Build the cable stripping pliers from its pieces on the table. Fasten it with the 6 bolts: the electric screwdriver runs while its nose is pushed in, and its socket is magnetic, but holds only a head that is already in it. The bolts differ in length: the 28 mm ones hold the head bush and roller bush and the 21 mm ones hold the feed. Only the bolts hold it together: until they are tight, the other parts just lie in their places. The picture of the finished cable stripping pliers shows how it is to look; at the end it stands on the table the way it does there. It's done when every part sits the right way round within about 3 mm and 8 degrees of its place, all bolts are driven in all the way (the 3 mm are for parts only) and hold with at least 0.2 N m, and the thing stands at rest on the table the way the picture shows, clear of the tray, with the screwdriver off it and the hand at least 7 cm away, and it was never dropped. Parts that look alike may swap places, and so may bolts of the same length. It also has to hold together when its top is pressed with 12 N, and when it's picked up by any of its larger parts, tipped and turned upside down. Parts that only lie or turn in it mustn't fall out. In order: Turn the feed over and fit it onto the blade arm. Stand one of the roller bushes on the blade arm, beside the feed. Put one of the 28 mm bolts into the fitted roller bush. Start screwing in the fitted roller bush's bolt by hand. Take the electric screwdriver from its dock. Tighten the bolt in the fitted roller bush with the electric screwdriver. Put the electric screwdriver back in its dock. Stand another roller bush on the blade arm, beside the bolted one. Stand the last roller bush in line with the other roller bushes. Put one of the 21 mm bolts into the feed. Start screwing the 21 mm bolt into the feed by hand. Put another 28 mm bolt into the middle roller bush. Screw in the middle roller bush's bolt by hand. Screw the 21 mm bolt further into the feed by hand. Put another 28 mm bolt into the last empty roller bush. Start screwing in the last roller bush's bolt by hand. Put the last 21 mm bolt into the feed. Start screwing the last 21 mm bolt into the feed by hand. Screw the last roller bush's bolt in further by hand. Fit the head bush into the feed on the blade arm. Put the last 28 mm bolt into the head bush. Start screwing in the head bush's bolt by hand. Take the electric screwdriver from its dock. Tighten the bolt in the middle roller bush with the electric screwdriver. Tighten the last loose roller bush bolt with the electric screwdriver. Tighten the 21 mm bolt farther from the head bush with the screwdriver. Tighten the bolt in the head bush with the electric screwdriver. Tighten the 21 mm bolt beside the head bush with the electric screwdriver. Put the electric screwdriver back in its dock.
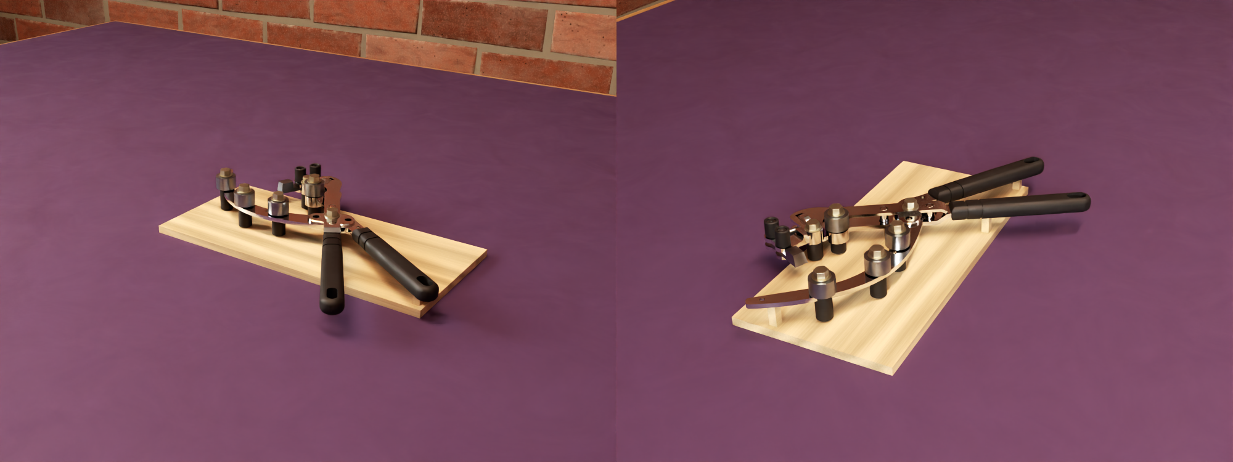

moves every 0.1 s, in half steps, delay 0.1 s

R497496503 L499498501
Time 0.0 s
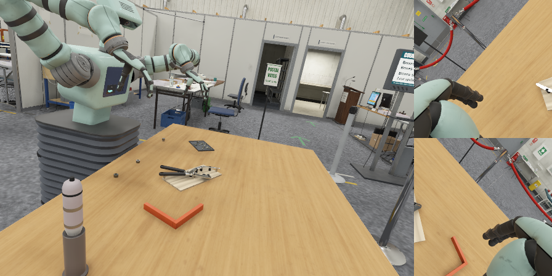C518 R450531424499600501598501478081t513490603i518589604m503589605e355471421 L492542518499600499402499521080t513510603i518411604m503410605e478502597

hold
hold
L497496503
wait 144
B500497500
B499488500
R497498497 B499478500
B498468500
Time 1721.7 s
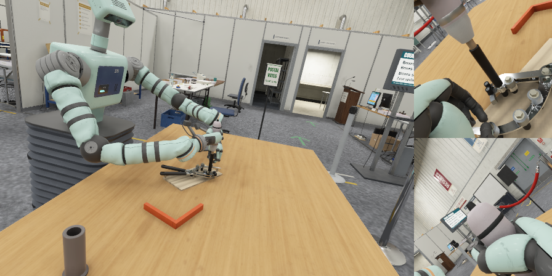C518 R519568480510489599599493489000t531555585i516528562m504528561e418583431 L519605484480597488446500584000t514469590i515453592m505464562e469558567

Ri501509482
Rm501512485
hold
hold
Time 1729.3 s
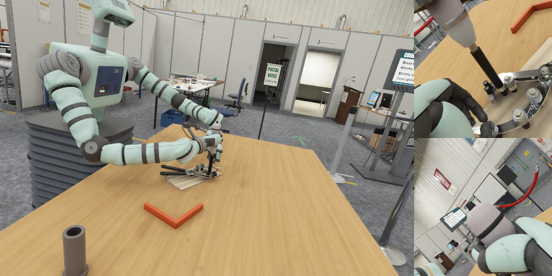C518 R519569480510489599599493489000t531555586i516528562m504527561e418583432 L519606484480597488446500584000t514469590i515453592m505464562e469559566

R499492499 L499502501
R499488501t498507496
R499484501m500512486 Li500499501
R499478501
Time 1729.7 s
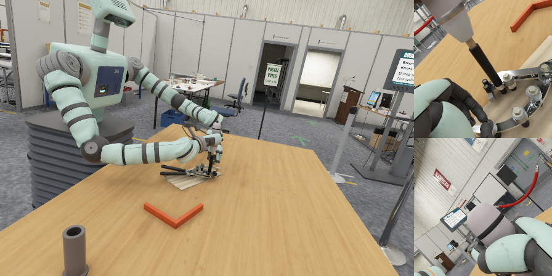C518 R519569480510488599599493489000t531555586i516528562m504527561e418583431 L519607484480597488446500584000t514469590i516454590m505464562e469559566

R497476503m501512486
R497476503e508488488 L497496500i499498502
R497480500 L499492501
R499488499i501508481 L499490501
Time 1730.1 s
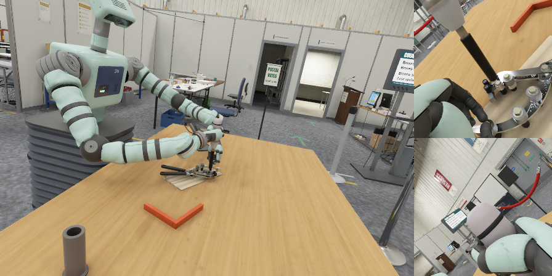C518 R519564480510488599599493489000t531555586i516528562m505528561e419582429 L519607484480597488446500584000t514468590i515453592m505464562e469559566

L497490500
Rt497507495 L496490502i500500499
Li500501499
hold
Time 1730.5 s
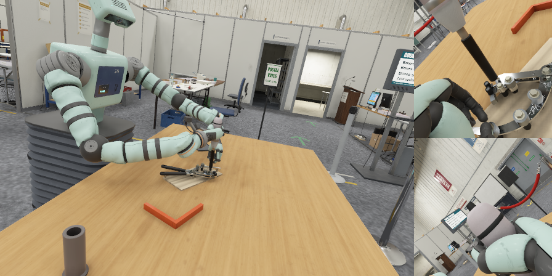C518 R519564480510488599599493489000t531555585i516528562m505528561e419581429 L519605484480597488446500584000t514468590i515452592m505464562e469558567

Rm500512485
hold
hold
hold
hold
hold
Rt498507496
Ri502508481
hold
hold
hold
hold
Rm499512485
hold
hold
hold
Rm500512485
hold
hold
Rm501512485
Rt498508495
hold
hold
hold
hold
hold
hold
hold
hold
hold
hold
hold
Rm500512485
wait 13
Rt497509495
hold
hold
Ri501508481m499512485
hold
hold
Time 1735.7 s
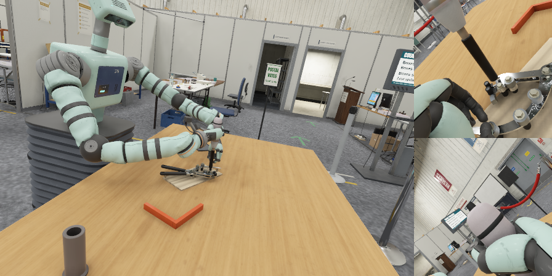C518 R519564480510488599599493489000t531555586i516528562m504528561e419581429 L519605484480597488446500584000t514468590i515453592m505464562e469558567

hold
hold
Rt498509494m501512485
hold
hold
Ri502508481
hold
Rt498509493
hold
hold
hold
hold
hold
hold
Rt497508495
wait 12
Rt498508496
hold
hold
hold
hold
hold
hold
hold
Rm499512485
Rt497509494
hold
hold
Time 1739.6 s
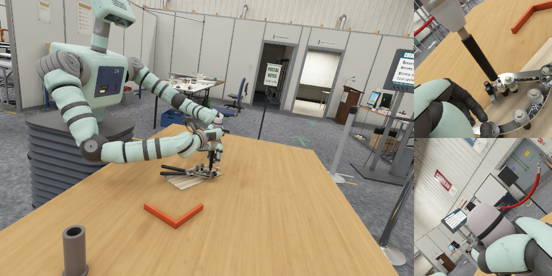C518 R519564480510488599599493489000t531555586i516528562m504528561e419581429 L519605484480597488446500584000t514468590i515453592m505464562e469558567

Rm500512485
hold
hold
Rt497509494m501512485
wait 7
Rt498508494
hold
hold
hold
hold
hold
Rm500512485
hold
hold
hold
hold
hold
Rt497507496
hold
hold
hold
hold
hold
R496492502
R496490502 L499492501
R496480499 L497482503
R494464492 L497470506
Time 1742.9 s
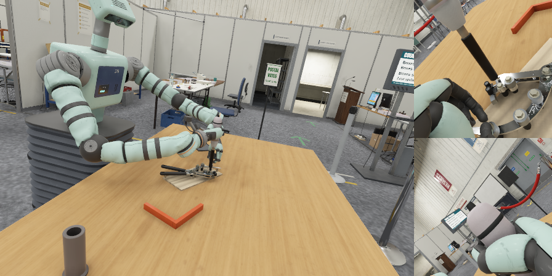C518 R519563480510488599599493489000t531555585i516528562m505528561e419581428 L519605484480597488446500584000t514468590i515453592m505464562e470558567

R489448479t498507496 L501452514
R483436468 L504436523
R479432458 L508424529
R474434451500502500500m499512485 L513418533
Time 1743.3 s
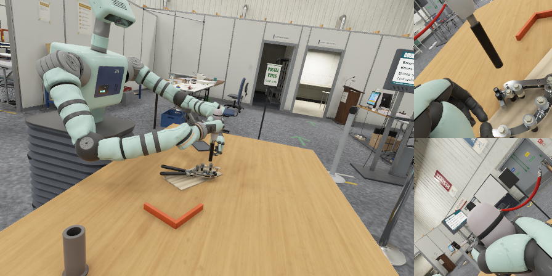C518 R517551474511488599599493489000t531555586i516528562m505528561e418575418 L521594487481597488446500584000t514468590i515453592m505464562e472553573

R468450440500508500500 L514422535
R461470428500514500500e453484445 L511430532
R455484420499520499500 L508448524
R453492413499522499500 L503470514
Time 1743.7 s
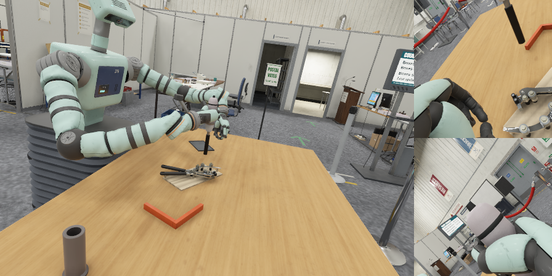C518 R510543459519488597598493480000t531555586i516528562m504528561e407571405 L524578494481597488446500584000t514468590i515453592m505464562e475546577

R453496410500524500500m500512486 L499486507
R456498410500524500500i501508481
R456498412499524499500m501512486
R454496414499524499500
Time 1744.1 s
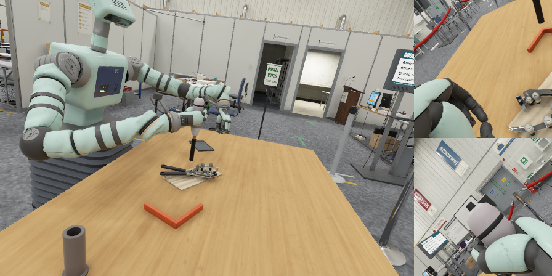C518 R502543441535489593593493464000t531555586i516528562m504528561e394570398 L524576495480597488446500584000t514468590i515453592m505464562e475545578

R454496414500524500500
R457498411501524499500 L497496503
R457498411499526499500
R454498414499526499500e442490492
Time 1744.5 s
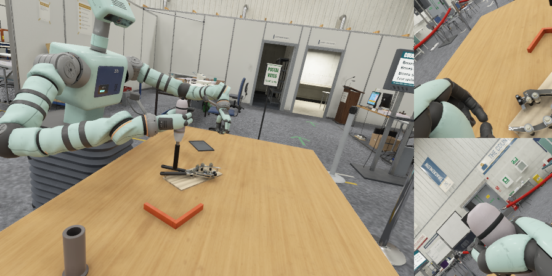C518 R491543418553488584584493446000t531555586i516528562m505528561e375568394 L524576495480597488446500584000t514468590i515453592m505464562e475545578

R453498415500526500500
R453498415500526500500i502508481
R453496413500526500500
R454496411500524500500
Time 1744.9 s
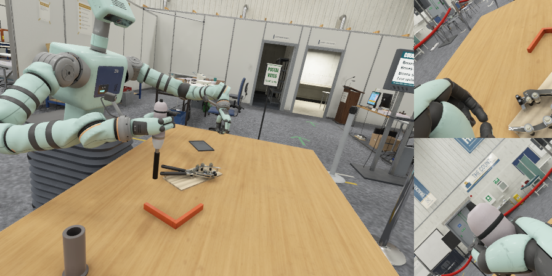C518 R482543398569488572572493431000t531555586i516528562m505528561e362566393 L524576495480597488446500584000t514468590i515453592m505464562e475545578

R456498410500524500500
R456500410500526500500
R457500411499528499500
R457502411500526500500
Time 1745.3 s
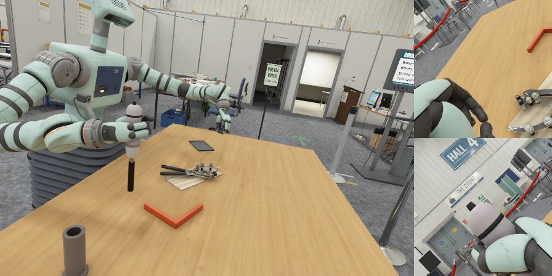C518 R473543377581488558558493419000t531555586i516528561m505528561e355567395 L524576495480597488446500584000t514468590i515453592m505464562e475545578

R457502411500526500500
R456500410500528500500
R457502417499526501500
R462506429499522501500
